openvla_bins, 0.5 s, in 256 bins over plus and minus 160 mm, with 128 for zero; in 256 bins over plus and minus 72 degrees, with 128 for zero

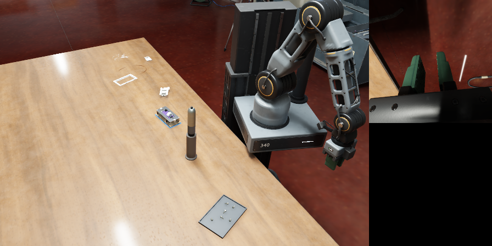R 521 139 1174, 1 79 62, 86 -32 40, 22. Base. Camera 934, 0 -79 -61

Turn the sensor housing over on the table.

125 129 127 127 129 129 60 128 128 101
